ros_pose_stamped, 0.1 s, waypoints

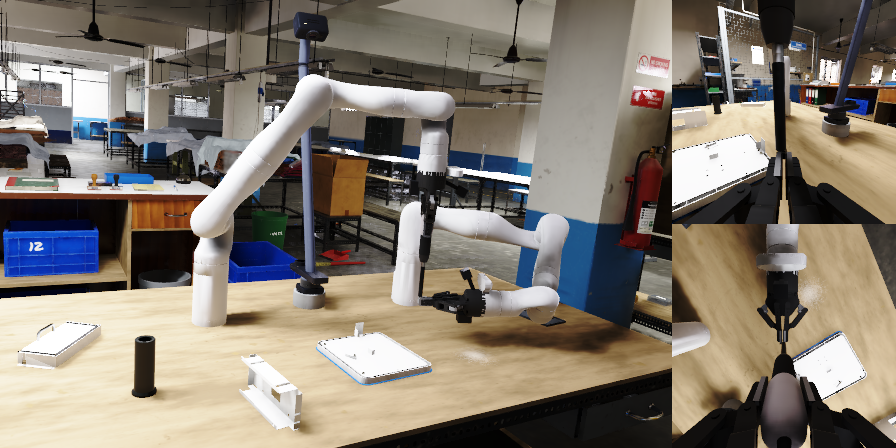R 335 162 313, -1 3 -100, 87 -50 -2, 34. L 342 188 107, -50 -87 -6, -87 50 0, 3. Camera 1456 -725 551, -86 47 -18, 47 88 8
right_pose: {position: {x: 0.3353, y: 0.1619, z: 0.3132}, orientation: {x: -0.865, y: -0.501, z: -0.003, w: 0.013}}
right_gripper: {position: 0.0342}
left_pose: {position: {x: 0.3417, y: 0.1883, z: 0.1070}, orientation: {x: 0.365, y: -0.629, z: 0.344, w: 0.595}}
left_gripper: {position: 0.0026}

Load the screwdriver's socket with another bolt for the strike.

right_pose: {position: {x: 0.3335, y: 0.1628, z: 0.3212}, orientation: {x: -0.865, y: -0.501, z: -0.003, w: 0.012}}
right_gripper: {position: 0.0000}
left_pose: {position: {x: 0.3417, y: 0.1886, z: 0.1081}, orientation: {x: 0.361, y: -0.629, z: 0.345, w: 0.596}}
left_gripper: {position: 0.0024}
